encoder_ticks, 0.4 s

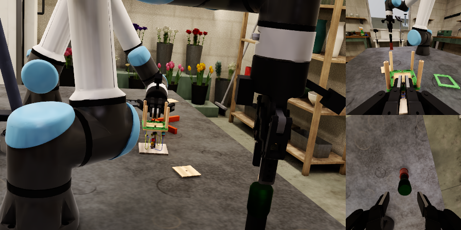R joints -60 -13 119 106 90 141, 369 -681 234, 0 0 -100, -34 -94 0, 59. L joints 3 21 129 95 14 35, 397 32 104, -26 -95 -15, -97 26 1, 6. Camera 67 -1169 439, 30 92 -26, 95 -28 10
1370,1898,3396,3249,3070,3647,59,2084,2289,3512,3133,2209,2445,6

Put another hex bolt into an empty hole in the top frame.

1370,1898,3396,3249,3070,3647,59,2090,2298,3516,3157,2204,2457,5
